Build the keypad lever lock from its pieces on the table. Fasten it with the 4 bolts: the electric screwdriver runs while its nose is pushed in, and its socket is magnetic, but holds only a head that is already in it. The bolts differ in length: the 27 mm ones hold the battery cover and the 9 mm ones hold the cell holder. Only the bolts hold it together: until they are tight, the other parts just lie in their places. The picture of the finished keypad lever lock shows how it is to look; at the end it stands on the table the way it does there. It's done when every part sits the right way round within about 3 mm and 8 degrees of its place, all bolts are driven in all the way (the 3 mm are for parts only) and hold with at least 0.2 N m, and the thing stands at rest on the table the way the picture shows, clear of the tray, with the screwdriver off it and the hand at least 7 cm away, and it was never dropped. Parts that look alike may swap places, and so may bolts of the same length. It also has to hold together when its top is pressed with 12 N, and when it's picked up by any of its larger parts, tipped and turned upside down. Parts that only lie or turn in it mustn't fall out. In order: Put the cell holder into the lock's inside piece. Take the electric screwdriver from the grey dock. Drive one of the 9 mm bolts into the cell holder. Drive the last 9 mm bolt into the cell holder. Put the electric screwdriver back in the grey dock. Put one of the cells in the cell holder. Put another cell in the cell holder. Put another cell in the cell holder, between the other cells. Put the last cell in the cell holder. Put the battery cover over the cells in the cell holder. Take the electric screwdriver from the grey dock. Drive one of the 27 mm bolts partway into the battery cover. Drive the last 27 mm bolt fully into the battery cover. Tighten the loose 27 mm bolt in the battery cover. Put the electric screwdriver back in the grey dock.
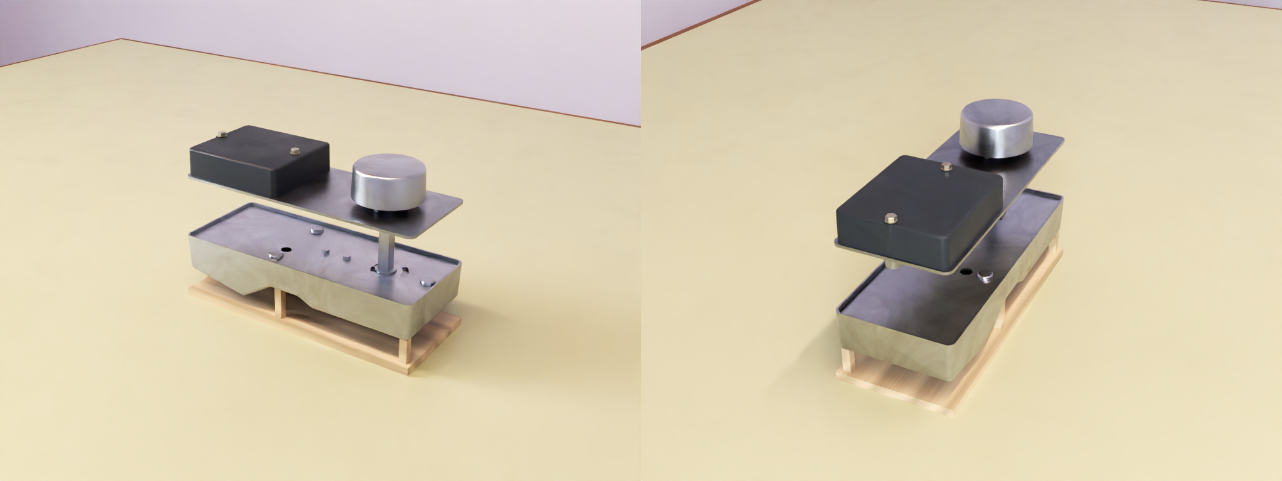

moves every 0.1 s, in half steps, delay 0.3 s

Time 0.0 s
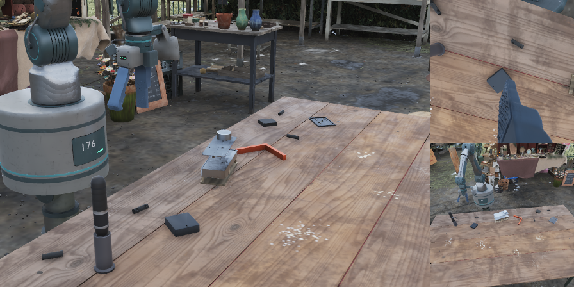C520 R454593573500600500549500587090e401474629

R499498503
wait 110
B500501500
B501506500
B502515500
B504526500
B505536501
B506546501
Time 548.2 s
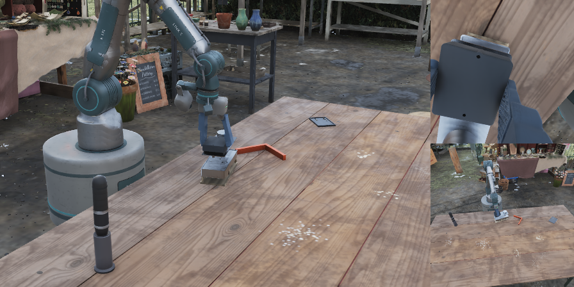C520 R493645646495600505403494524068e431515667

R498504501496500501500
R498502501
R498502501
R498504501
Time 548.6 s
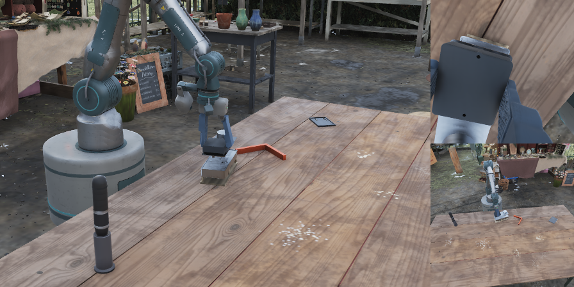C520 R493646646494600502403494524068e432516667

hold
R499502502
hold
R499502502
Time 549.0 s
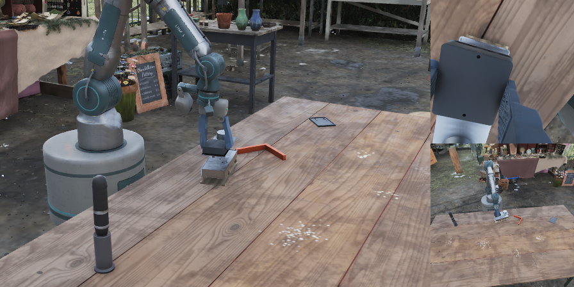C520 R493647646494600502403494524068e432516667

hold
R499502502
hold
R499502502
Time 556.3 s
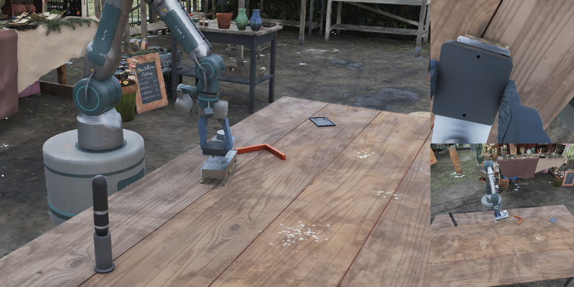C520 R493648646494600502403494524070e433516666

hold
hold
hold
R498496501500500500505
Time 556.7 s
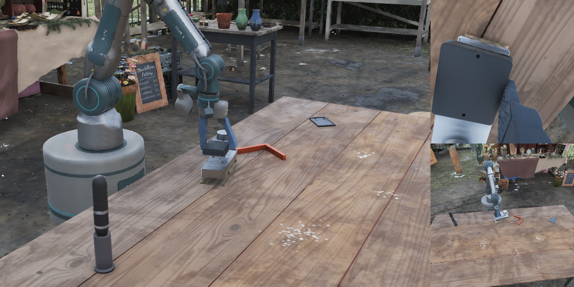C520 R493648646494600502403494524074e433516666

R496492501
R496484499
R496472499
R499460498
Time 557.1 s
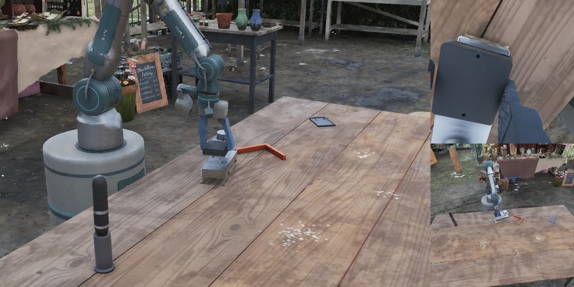C520 R493648646494600502403494524078e433516667

R500462500
R501470502
R499482502
hold
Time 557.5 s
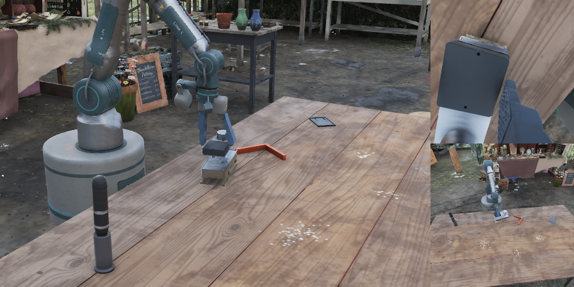C520 R493642645495600502403494524078e428515668

hold
hold
hold
hold
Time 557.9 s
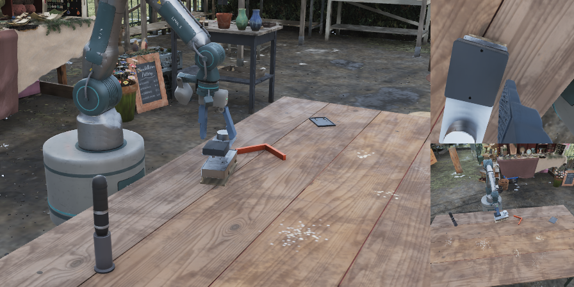C520 R493639646494600502403494524078e427514668

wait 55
R494490493498500501500
R487478485495502504496
R475476461491506511500
R463488436483510520493
R457500415478514524500
R455504407475514526497
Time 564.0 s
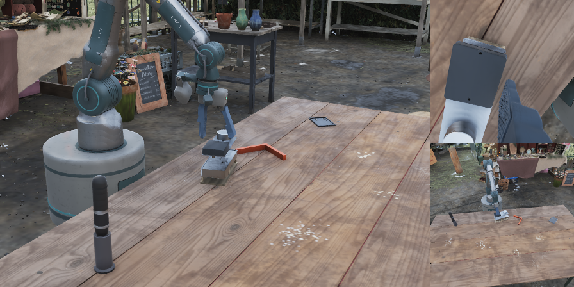C520 R492637644493600500404493525077e425514669

R455504406474514527500
R460504406473512529500
R462506407471512529497
R462508405469510527494
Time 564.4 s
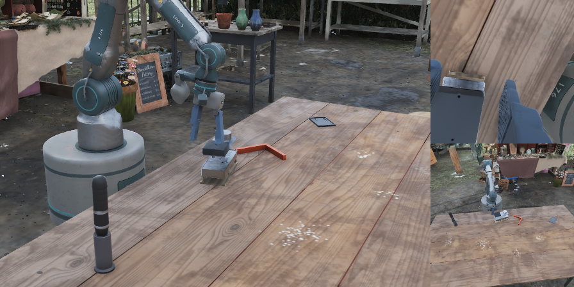C520 R483637627476596488408482536067e431516664

R459510409468510526500
R458508411469508526500
R459504413469508527497
R461502409469506525500
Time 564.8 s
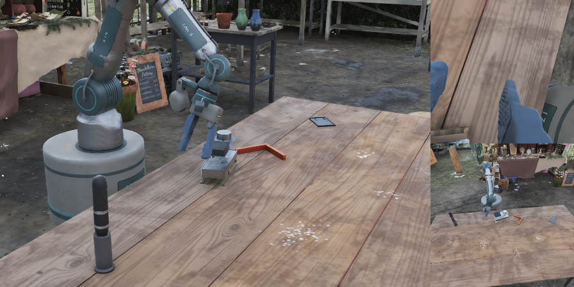C520 R475639606456585472417473549061e440520657

R460502407468506524500
R461500407467506523500
R463500408467504523500
R464500411465502523500
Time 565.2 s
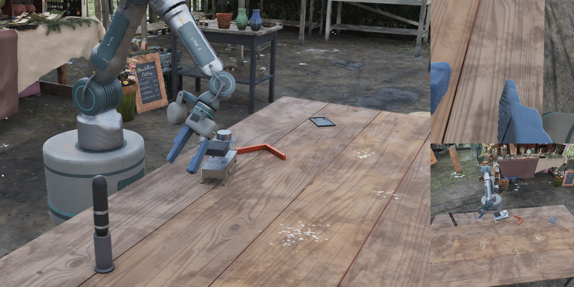C520 R468640590442571460424470558058e449527649

R461502413464502521500
R462502410464500522500
R457504406465500519500
R455504403464498518500
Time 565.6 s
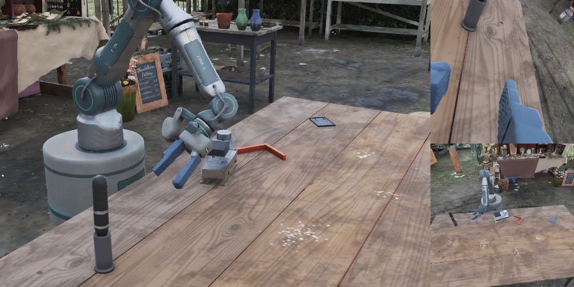C520 R460640571431551449431473567058e456535638

R454502403461496515500
R457502403461494514500
R461504407464494512500
R464504411465492510500
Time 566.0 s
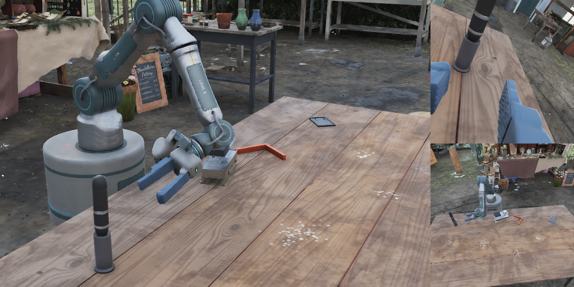C520 R452641552425528440434481573058e460546625

R472502427469492507500
R480500449477492504500
R490498474487496504500
R494498491
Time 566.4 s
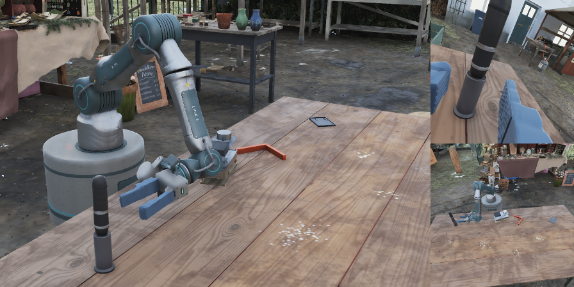C520 R444642531427505432432496573058e459557612

R500498500497498500500
R500498503
hold
hold
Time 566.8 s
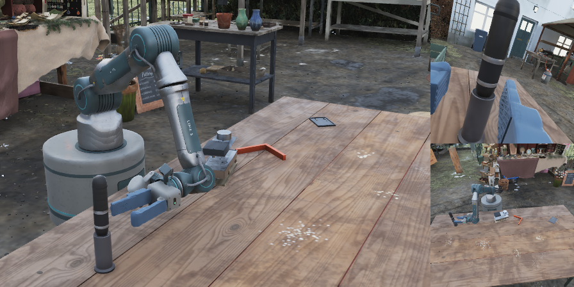C520 R442642528428500431431499572058e458560610

hold
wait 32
R496498499500500500494
R484498487
R473500476500502500487
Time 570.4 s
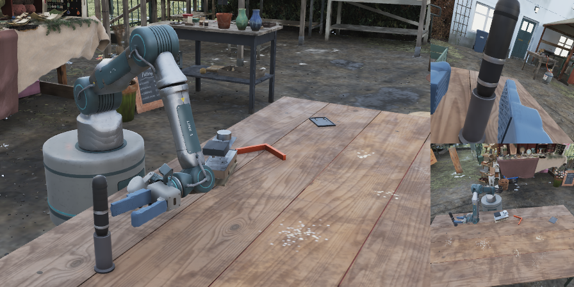C520 R442642528428500430430500572058e458560610

R460498466
R456498465
R461498468500500500500
R474498475
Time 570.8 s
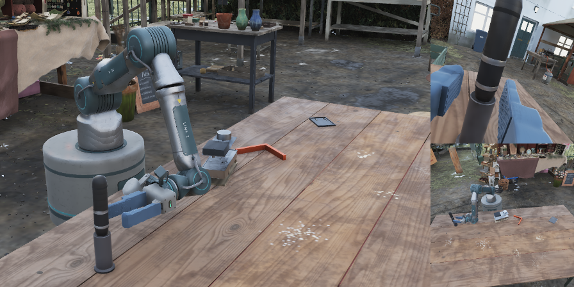C520 R438643523428500431431500572045e455561607

R480498481
R483498486500500500503
R487498493500500500503
R496496499500500500503
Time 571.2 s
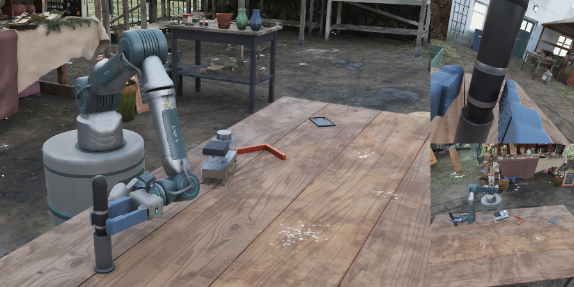C520 R432643517428500431431499572045e451562603

R500496503500500500497
hold
hold
hold
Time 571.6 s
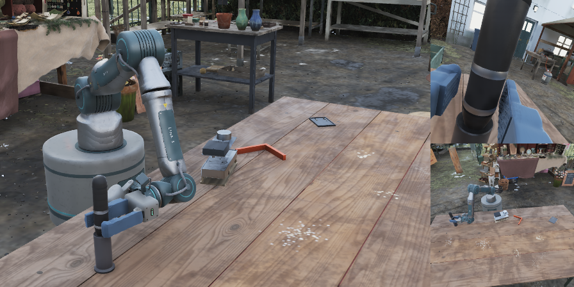C520 R430643516427500431431499573043e450562602

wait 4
R500498503500500500492
R503496503
R509496503500500500460
R507494504500500500463
hold
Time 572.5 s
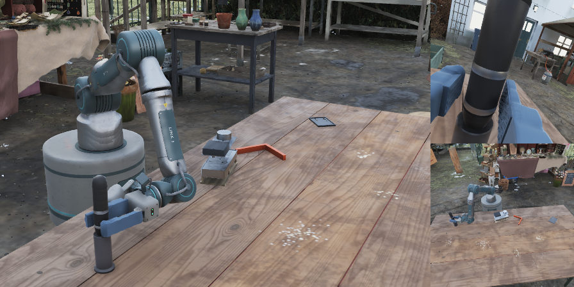C520 R430643516427501431431499573037e450562602

R503496506
hold
R503496506500498500500
hold
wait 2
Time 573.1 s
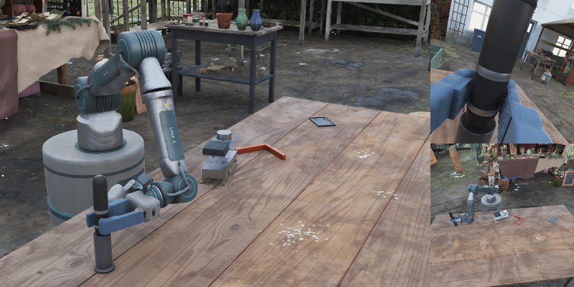C520 R431643515427500432432499573030e451562602

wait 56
R503484506
R506466506
R504444504
R500430503
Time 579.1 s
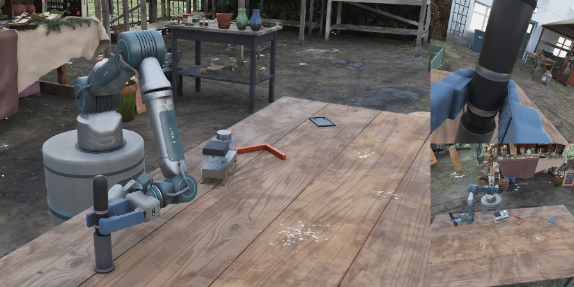C520 R431643515427500431431499573030e451562603

R496420501
R497412503
R499406504
R497404506497502500500
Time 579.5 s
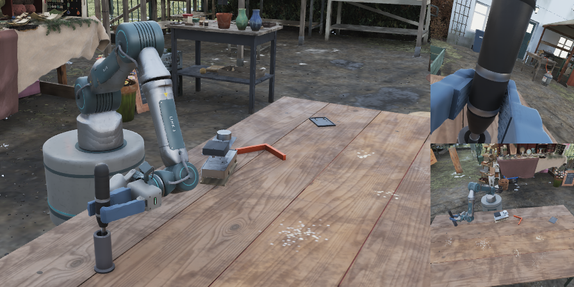C520 R432630516428501431431498572030e448553608

R496418504
R497440503
R499464501
hold
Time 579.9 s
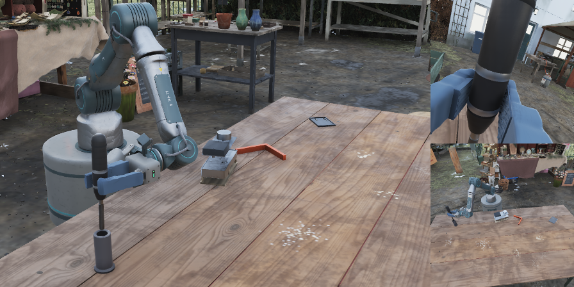C520 R431614516427500431431499573030e443543615

hold
hold
hold
hold
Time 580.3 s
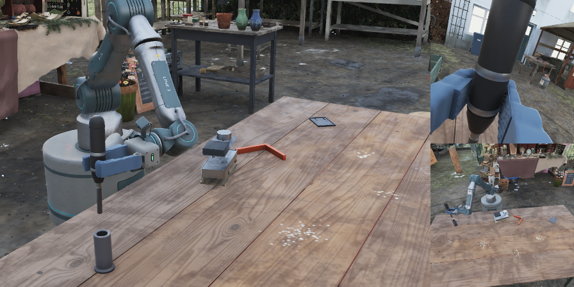C520 R431609516427500431431499573030e442541616

B500502500
B500508500
B500517500
B500527500
B500535499
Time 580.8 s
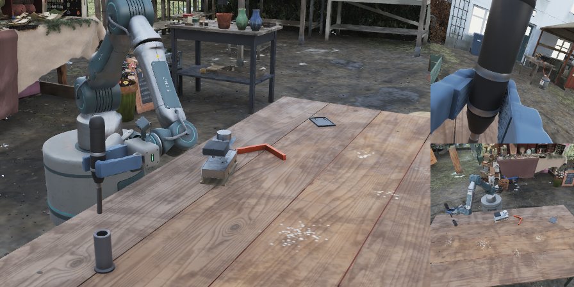C520 R432609516427500431431499573030e443541617

B500543499
R499496501 B501551499
B501558500
B501563499
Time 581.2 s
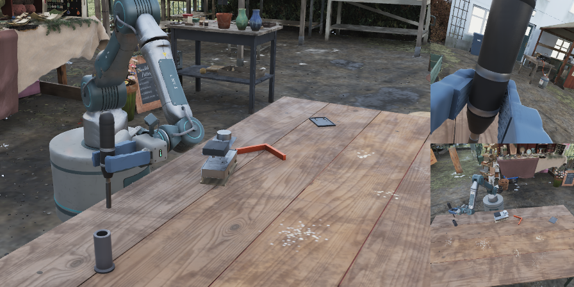C520 R437609526427500431431499573030e449541629

B500567499
B500571499
B500574500
B501576499
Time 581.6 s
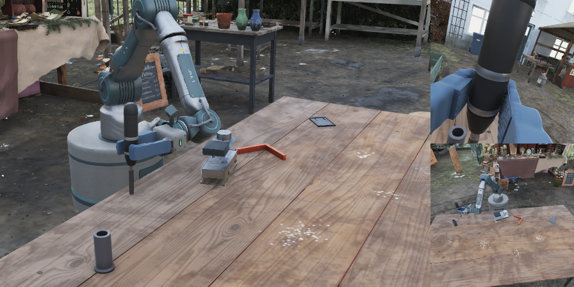C520 R448609547427500432432499573030e461541650

B501576499
B501575499
B500573499
B500571499
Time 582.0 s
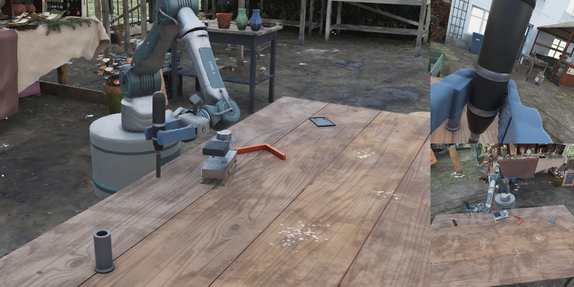C520 R462609573427500432432499573030e476541677

B500567499
B500561500
B500555500
B501548499
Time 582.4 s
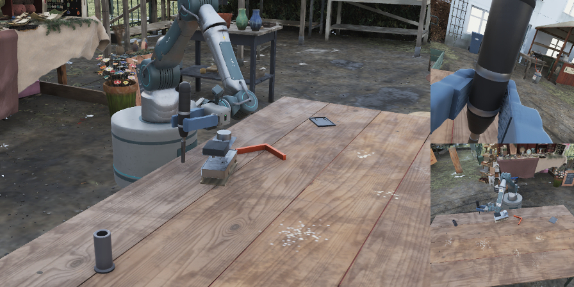C520 R476609598427500432432499573030e489541702

B501541499
B500532500
B500524500
B500515500
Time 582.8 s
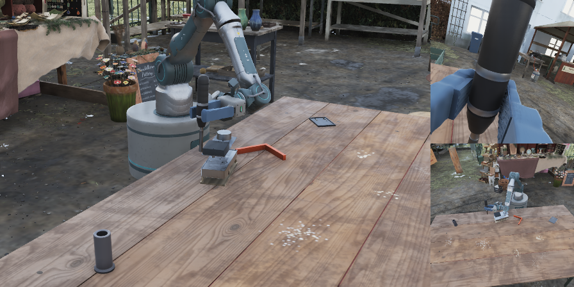C520 R487609617427500432432499573030e499541719

hold
hold
hold
hold
